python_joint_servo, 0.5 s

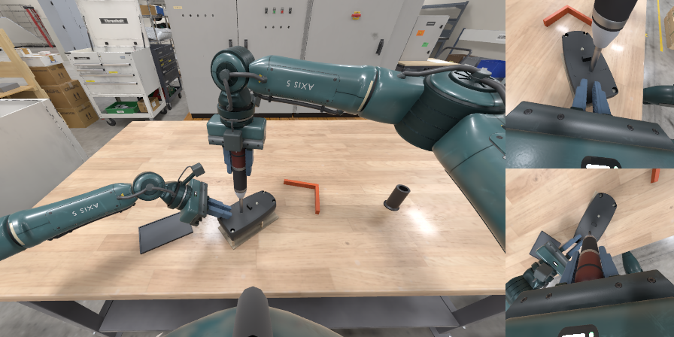R joints 103 8 -88 81 -78 95 -96, 453 31 1001, 1 1 -100, -17 -99 -1, 34. L joints 57 53 -72 109 -81 43 -41, 444 74 851, 13 -77 -63, -99 -17 -1, 12. Torso joints 334. Base. Head 0 39. Camera 113 0 1273, 78 0 -63, 0 -100 0
right.servo_j([1.791, 0.136, -1.543, 1.418, -1.369, 1.653, -1.676])
right.gripper.move(0.034)
left.servo_j([0.989, 0.919, -1.263, 1.895, -1.413, 0.759, -0.719])
left.gripper.move(0.012)
torso.move(0.334)
base.move(0.000, 0.000, 0.000)
head.move(0.000, 0.679)

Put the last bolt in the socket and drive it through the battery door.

right.servo_j([1.781, 0.130, -1.552, 1.411, -1.371, 1.652, -1.679])
right.gripper.move(0.000)
left.servo_j([0.989, 0.911, -1.272, 1.887, -1.423, 0.767, -0.713])
